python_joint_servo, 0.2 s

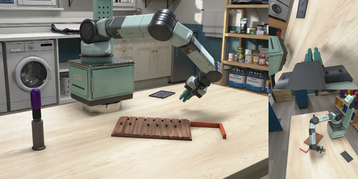R joints -12 79 45 82 -20 71 -75, 263 301 825, -72 -6 -69, 50 64 -59, 10. Camera 1345 -840 1243, -77 59 -24, 61 79 1
arm.servo_j([-0.206, 1.386, 0.791, 1.430, -0.349, 1.240, -1.316])
arm.gripper.move(0.010)

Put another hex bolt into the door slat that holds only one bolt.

arm.servo_j([-0.284, 1.415, 0.841, 1.426, -0.417, 1.261, -1.456])
